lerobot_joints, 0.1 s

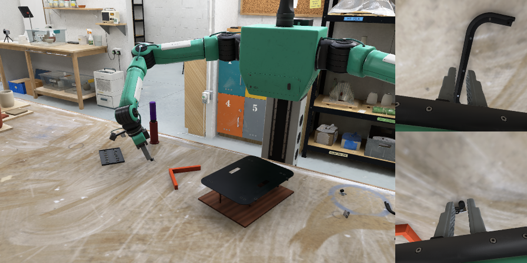R joints 79 60 -109 87 -74 71 60, 519 -400 30, -28 22 -93, -63 -78 0, 20. L joints 79 66 -104 62 -82 66 34, 581 659 52, 0 0 -100, 63 -78 0, 17. Torso joints 649. Base. Camera 1474 408 650, -80 -47 -38, -51 86 1
{"right_j1.pos": 79.2, "right_j2.pos": 60.2, "right_j3.pos": -108.7, "right_j4.pos": 87.2, "right_j5.pos": -74.1, "right_j6.pos": 71.3, "right_j7.pos": 59.5, "right_grip.pos": 18, "left_j1.pos": 78.7, "left_j2.pos": 66.3, "left_j3.pos": -104.2, "left_j4.pos": 62.4, "left_j5.pos": -82.3, "left_j6.pos": 66.2, "left_j7.pos": 33.8, "left_grip.pos": 16, "t1.pos": 649.4, "forward.pos": 0.0, "left.pos": 0.0, "turn_left.pos": 0.0}

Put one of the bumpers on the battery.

{"right_j1.pos": 78.1, "right_j2.pos": 59.9, "right_j3.pos": -108.9, "right_j4.pos": 87.4, "right_j5.pos": -74.6, "right_j6.pos": 69.9, "right_j7.pos": 59.8, "right_grip.pos": 18, "left_j1.pos": 76.5, "left_j2.pos": 65.0, "left_j3.pos": -104.1, "left_j4.pos": 60.4, "left_j5.pos": -81.8, "left_j6.pos": 64.2, "left_j7.pos": 33.1, "left_grip.pos": 16, "t1.pos": 649.4, "forward.pos": -0.1, "left.pos": -0.2, "turn_left.pos": 0.0}
